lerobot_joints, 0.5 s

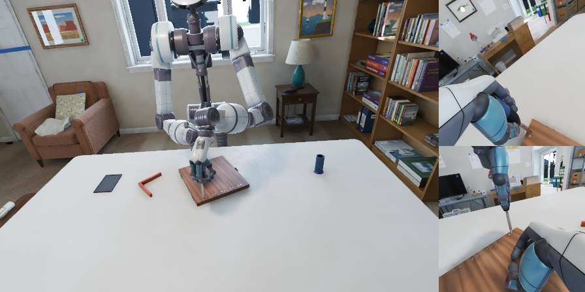R joints 10 10 -34 105 -16 -54 86, 587 61 28, 32 56 -77, 87 -50 0, 0, tips 24 43 133, 27 73 135, 9 54 93. L joints 39 18 -36 99 15 -79 29, 710 37 149, 1 -1 -100, -99 17 -1, 22, tips 21 -36 153, 33 -79 154, 9 -78 154. Torso joints 562. Base. Camera 1546 199 760, -87 -7 -49, -4 100 -9
{"right_j1.pos": 9.5, "right_j2.pos": 10.1, "right_j3.pos": -34.4, "right_j4.pos": 105.2, "right_j5.pos": -16.3, "right_j6.pos": -53.6, "right_j7.pos": 86.4, "right_grip.pos": 0, "right_thumb_x.pos": 23.9, "right_thumb_y.pos": 43.4, "right_thumb_z.pos": 133.5, "right_index_x.pos": 26.9, "right_index_y.pos": 72.6, "right_index_z.pos": 135.2, "right_middle_x.pos": 8.7, "right_middle_y.pos": 54.3, "right_middle_z.pos": 93.1, "left_j1.pos": 38.6, "left_j2.pos": 17.9, "left_j3.pos": -36.2, "left_j4.pos": 99.4, "left_j5.pos": 15.2, "left_j6.pos": -79.5, "left_j7.pos": 29.1, "left_grip.pos": 18, "left_thumb_x.pos": 21.1, "left_thumb_y.pos": -36.4, "left_thumb_z.pos": 152.8, "left_index_x.pos": 33.3, "left_index_y.pos": -78.8, "left_index_z.pos": 154.3, "left_middle_x.pos": 8.7, "left_middle_y.pos": -78.0, "left_middle_z.pos": 154.4, "t1.pos": 562.0, "forward.pos": 0.0, "left.pos": 0.0, "turn_left.pos": 0.0}

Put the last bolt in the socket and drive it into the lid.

{"right_j1.pos": 9.5, "right_j2.pos": 10.1, "right_j3.pos": -34.4, "right_j4.pos": 105.1, "right_j5.pos": -16.3, "right_j6.pos": -53.6, "right_j7.pos": 86.4, "right_grip.pos": 0, "right_thumb_x.pos": 23.9, "right_thumb_y.pos": 44.3, "right_thumb_z.pos": 133.4, "right_index_x.pos": 26.9, "right_index_y.pos": 72.5, "right_index_z.pos": 135.2, "right_middle_x.pos": 8.7, "right_middle_y.pos": 53.6, "right_middle_z.pos": 92.7, "left_j1.pos": 38.4, "left_j2.pos": 17.9, "left_j3.pos": -36.2, "left_j4.pos": 99.2, "left_j5.pos": 15.1, "left_j6.pos": -79.1, "left_j7.pos": 29.1, "left_grip.pos": 6, "left_thumb_x.pos": 24.7, "left_thumb_y.pos": -67.5, "left_thumb_z.pos": 141.7, "left_index_x.pos": 31.1, "left_index_y.pos": -62.6, "left_index_z.pos": 149.1, "left_middle_x.pos": 7.8, "left_middle_y.pos": -62.6, "left_middle_z.pos": 147.5, "t1.pos": 562.1, "forward.pos": -0.1, "left.pos": 0.1, "turn_left.pos": 0.0}
